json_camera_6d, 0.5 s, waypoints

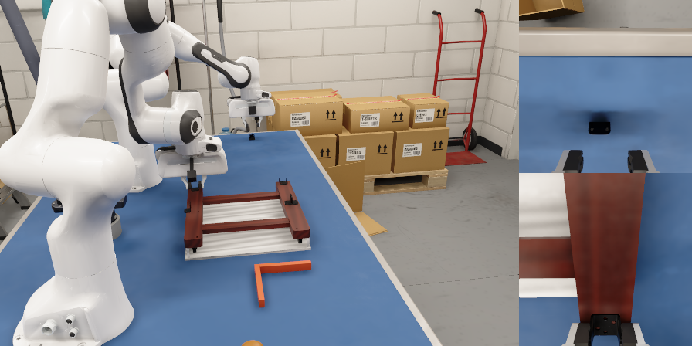R -193 34 1365, 3 92 38, -99 7 -8, 23. L -31 -211 1988, 5 98 18, 99 -7 10, 37. Camera 618, -3 -92 -38
{"right": {"position": [-0.193, 0.034, 1.365], "rotation": [0.104, 0.380, -0.919, -0.994, 0.071, -0.083], "gripper": 0.023}, "left": {"position": [-0.031, -0.211, 1.988], "rotation": [-0.110, -0.176, 0.978, 0.992, -0.073, 0.099], "gripper": 0.037}}

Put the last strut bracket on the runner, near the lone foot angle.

{"right": {"position": [-0.193, 0.036, 1.365], "rotation": [0.104, 0.381, -0.919, -0.994, 0.071, -0.083], "gripper": 0.038}, "left": {"position": [-0.031, -0.211, 1.988], "rotation": [-0.110, -0.176, 0.978, 0.992, -0.073, 0.099], "gripper": 0.037}}
